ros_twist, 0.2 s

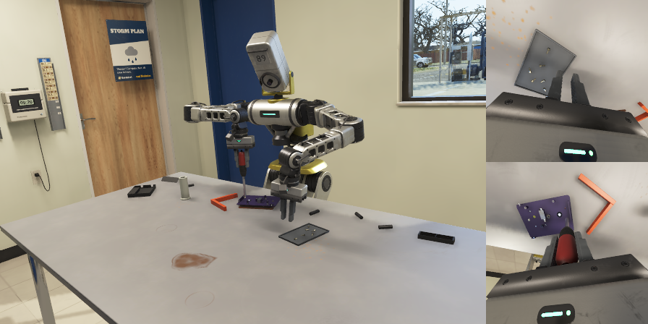R 333 22 174, 1 0 -100, 47 -88 1, 30. L 493 381 70, 0 -14 -99, 20 -97 13, 18. Base. Camera 1415 1137 549, -68 -70 -23, -70 71 -9

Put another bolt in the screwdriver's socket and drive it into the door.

right_twist: {linear: {x: 0.003, y: -0.001, z: -0.002}, angular: {x: 0.00, y: 0.00, z: 0.00}}
right_gripper: {position: 0.020}
left_twist: {linear: {x: 0.016, y: 0.128, z: -0.060}, angular: {x: 0.42, y: -0.05, z: -0.80}}
left_gripper: {position: 0.021}
cmd_vel: {linear: {x: 0.000, y: 0.000}, angular: {z: 0.00}}
